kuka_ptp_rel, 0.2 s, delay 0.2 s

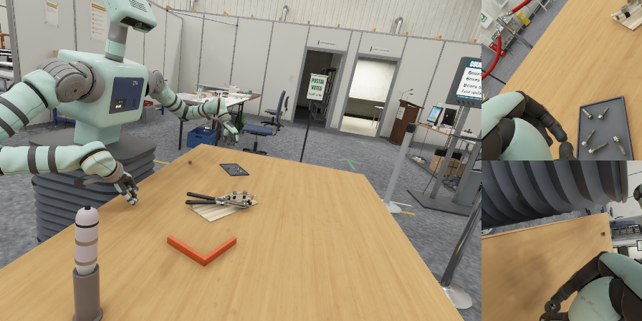R joints -15 54 -4 136 95 -68 -69, 293 -231 22, 47 11 -88, -23 97 0, 5, tips 13 26 105, 13 50 106, 6 37 56. L joints 19 57 -5 124 78 -92 51, 463 300 112, 0 0 -100, -97 25 0, 0, tips 15 -32 90, 15 -47 91, 6 -37 62. Torso joints 205. Base. Camera 739 -944 449, -16 94 -30, 97 21 14

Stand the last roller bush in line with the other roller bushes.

R: PTP_REL {A1 7.04, A2 2.69, A3 -4.63, A4 -2.30, A5 5.09, A6 -4.85, A7 8.26}
R: GRIP(0.0)
L: PTP_REL {A1 -0.05, A2 0.01, A3 0.02, A4 0.05, A5 -0.01, A6 0.01, A7 0.02}
